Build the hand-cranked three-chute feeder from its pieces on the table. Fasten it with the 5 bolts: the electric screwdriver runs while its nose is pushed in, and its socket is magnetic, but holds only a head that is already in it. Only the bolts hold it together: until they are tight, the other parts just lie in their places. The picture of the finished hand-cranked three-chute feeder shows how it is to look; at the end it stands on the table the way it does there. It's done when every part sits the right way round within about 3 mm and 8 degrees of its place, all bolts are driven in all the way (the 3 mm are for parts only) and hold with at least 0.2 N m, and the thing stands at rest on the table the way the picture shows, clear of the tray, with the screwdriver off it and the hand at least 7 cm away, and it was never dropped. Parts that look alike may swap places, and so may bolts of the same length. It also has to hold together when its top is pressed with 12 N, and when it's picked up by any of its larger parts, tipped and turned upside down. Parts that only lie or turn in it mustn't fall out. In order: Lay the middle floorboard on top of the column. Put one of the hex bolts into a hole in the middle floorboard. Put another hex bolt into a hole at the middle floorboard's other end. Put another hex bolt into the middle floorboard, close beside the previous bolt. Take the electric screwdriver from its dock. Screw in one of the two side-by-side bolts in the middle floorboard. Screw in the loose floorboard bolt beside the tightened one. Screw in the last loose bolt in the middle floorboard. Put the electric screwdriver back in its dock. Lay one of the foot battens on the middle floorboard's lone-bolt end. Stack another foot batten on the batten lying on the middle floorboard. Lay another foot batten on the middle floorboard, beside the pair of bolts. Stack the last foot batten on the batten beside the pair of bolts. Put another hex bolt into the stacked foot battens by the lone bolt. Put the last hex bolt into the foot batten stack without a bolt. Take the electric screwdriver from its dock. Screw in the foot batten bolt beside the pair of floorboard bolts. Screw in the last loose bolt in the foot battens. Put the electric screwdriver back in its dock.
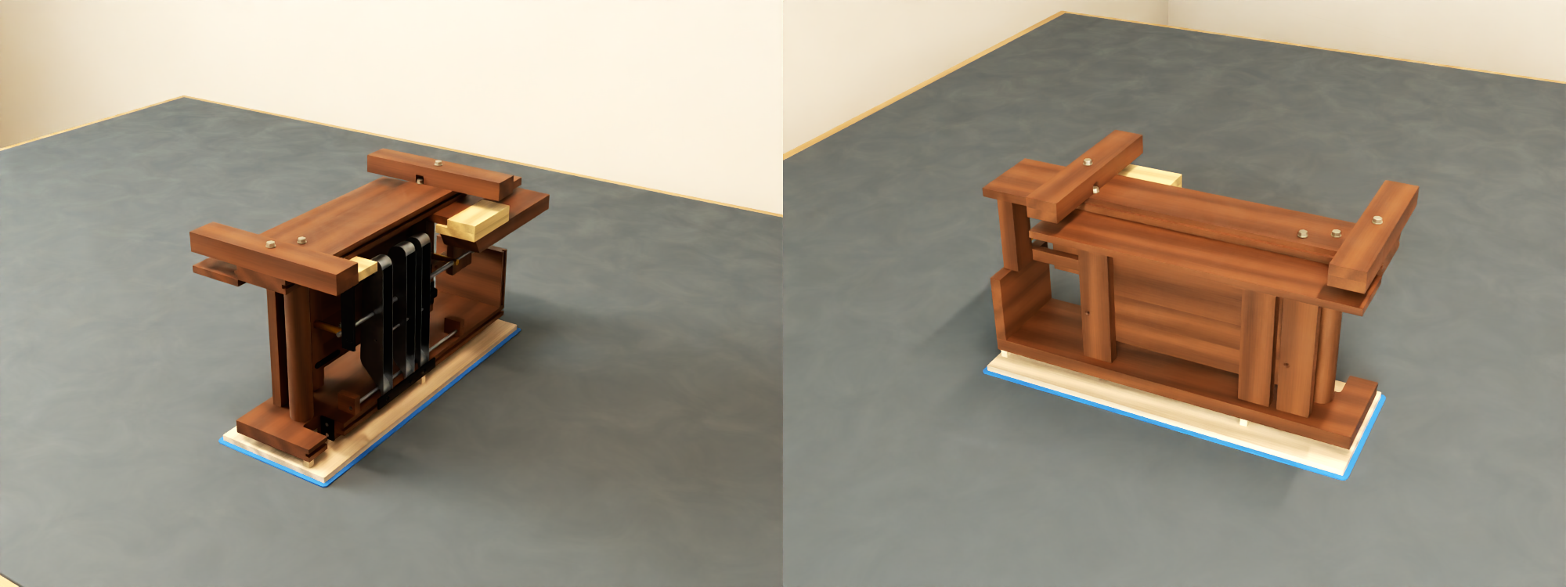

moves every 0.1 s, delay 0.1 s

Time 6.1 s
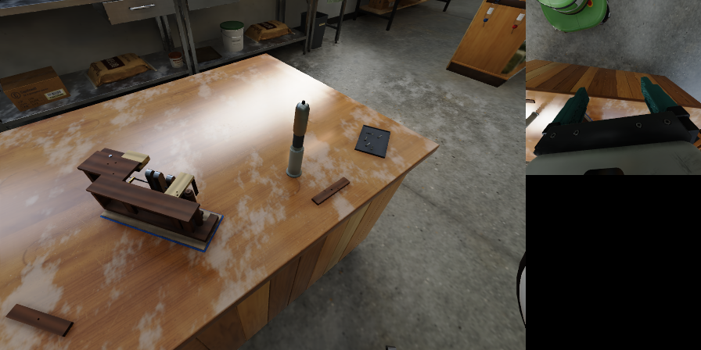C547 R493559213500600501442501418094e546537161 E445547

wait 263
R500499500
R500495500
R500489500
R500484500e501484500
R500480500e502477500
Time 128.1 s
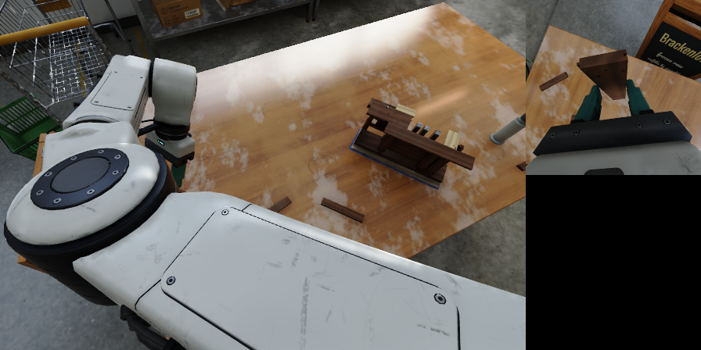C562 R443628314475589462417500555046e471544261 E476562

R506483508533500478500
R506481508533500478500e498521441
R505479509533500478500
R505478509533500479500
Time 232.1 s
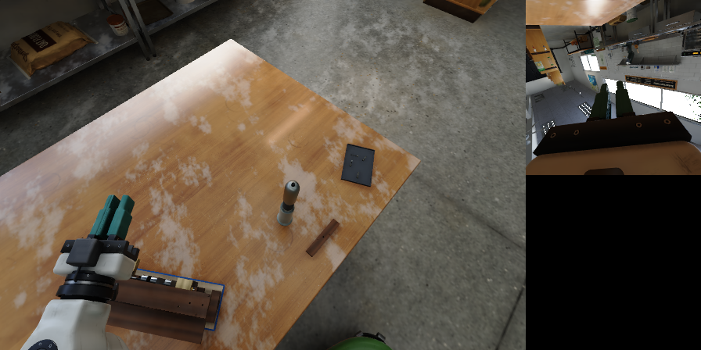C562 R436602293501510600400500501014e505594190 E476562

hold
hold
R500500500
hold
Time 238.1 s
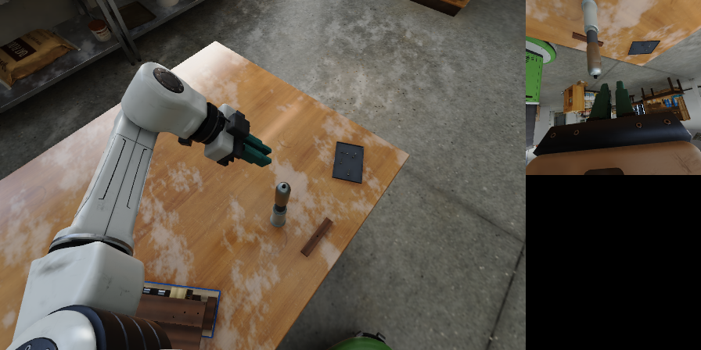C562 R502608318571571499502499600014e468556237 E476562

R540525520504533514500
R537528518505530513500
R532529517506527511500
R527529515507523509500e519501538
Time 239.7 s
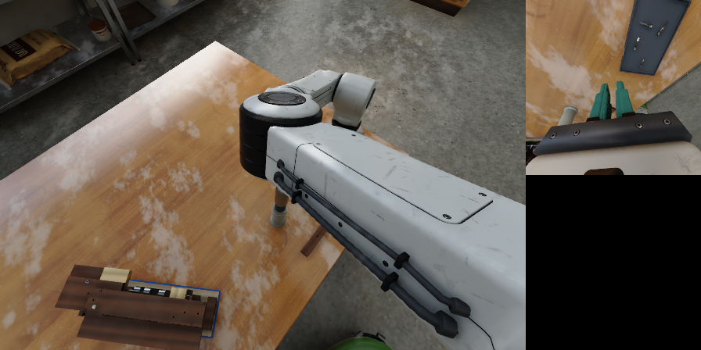C562 R554659346501599487600500506014e505562297 E476562

R525526515509519500500
R521521513508515499500
R515516509506511499500
R508513506503506499500
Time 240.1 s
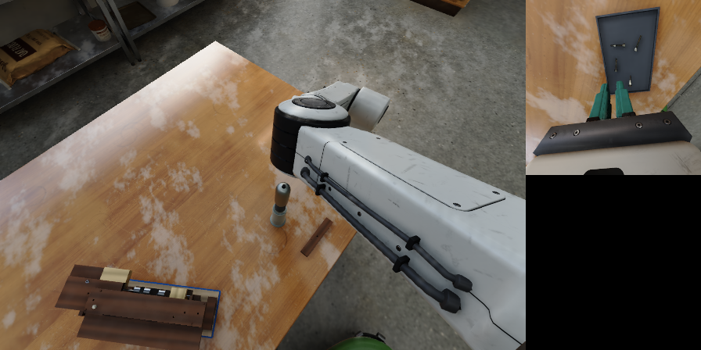C562 R563668352499600497599500483014e515568301 E476562

R505510503501503500500
R502505501501501500500
hold
hold
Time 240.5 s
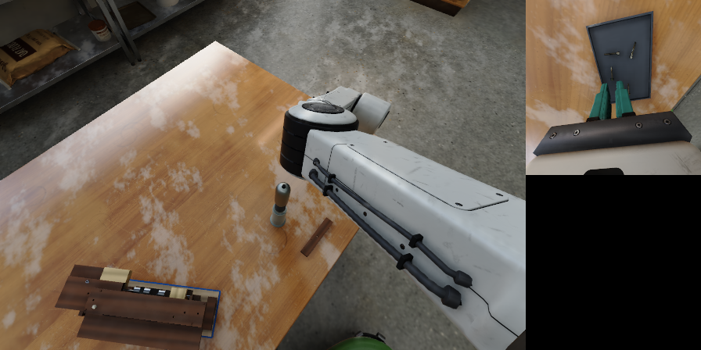C562 R565672354500600500597500477014e519570301 E476562

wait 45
R500501500
R500503500
R501505500
R501505500e504501502
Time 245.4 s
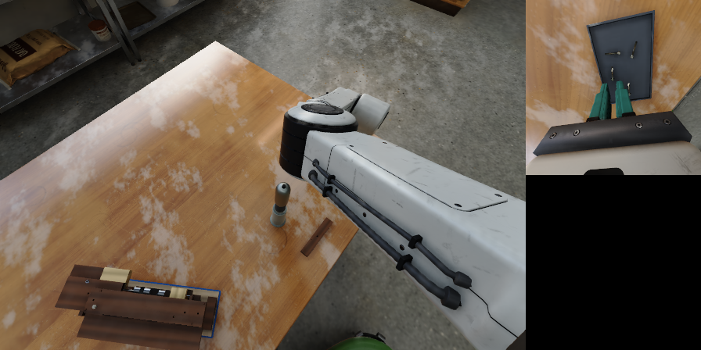C562 R565673354500600500597500477014e519571301 E476562

R501505500
R500505500
R500506500
R500505500
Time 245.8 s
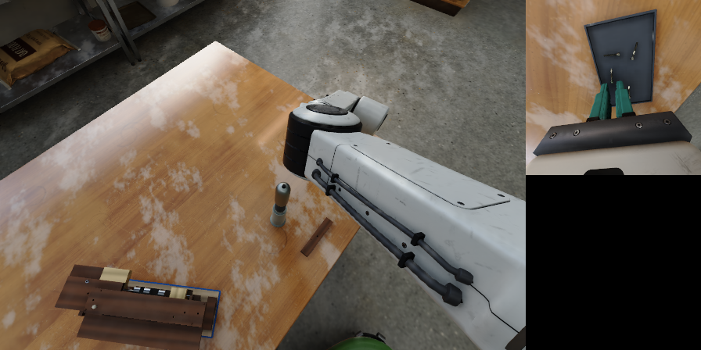C562 R565675354500600500597500477014e520571301 E476562

R500504500
R500504500
R500503500
hold
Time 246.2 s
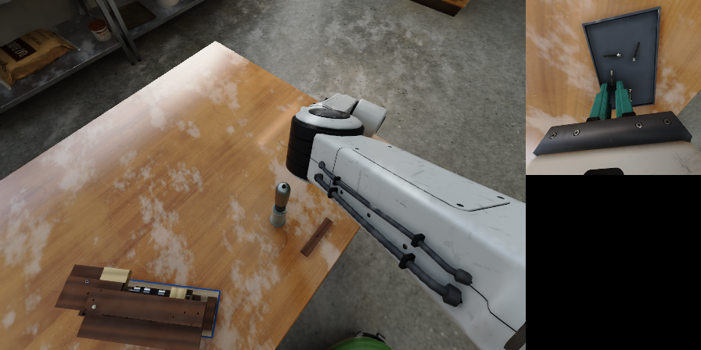C562 R565677354500600500597500477014e521573301 E476562

R500501500
R500502500
R501502500
R500502500
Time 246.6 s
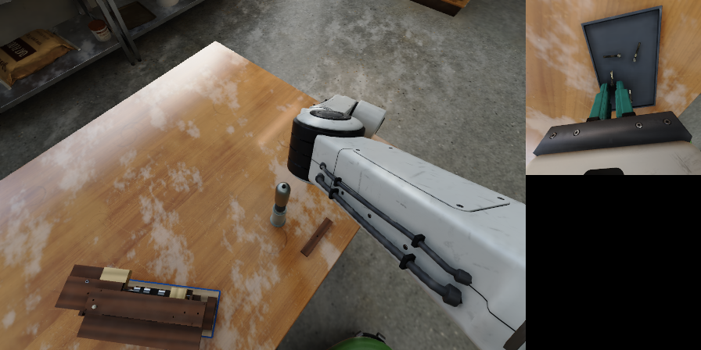C562 R565678354500600500597500477014e522573301 E476562

R500500500
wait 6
R500499500
R500499500500500500486
hold
hold
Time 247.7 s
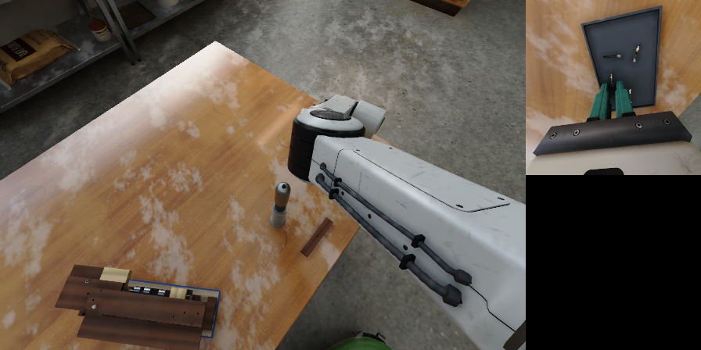C562 R565678354500600500597500477014e522573301 E476562

hold
hold
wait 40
R500498500
R500494500
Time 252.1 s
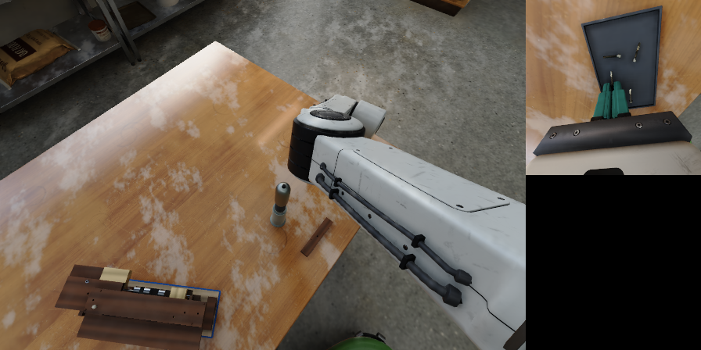C562 R565678354500600500597500477006e522573301 E476562

R500487500
R500480499500499500500
R498475499
R497474498500498500500
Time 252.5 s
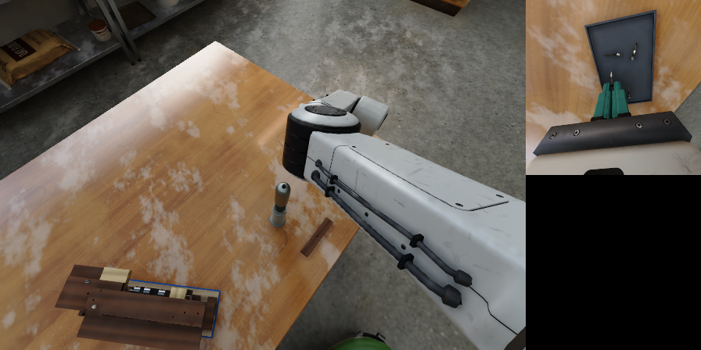C562 R565673354500600501597500478006e519570301 E476562

R496473496500496500500
R494471493499495500500e481481499
R492467491499494500500
R493466491499494500500
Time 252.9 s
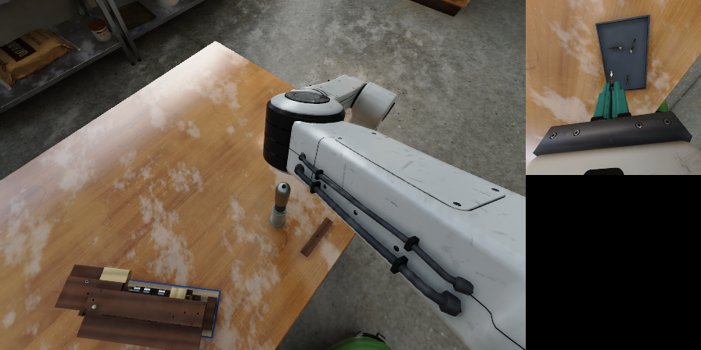C562 R564662352500600501598500483006e512564301 E476562

R493466491500494500500
R492465491500494500500
R491465491499494500500e481478495
R491465490499494500500
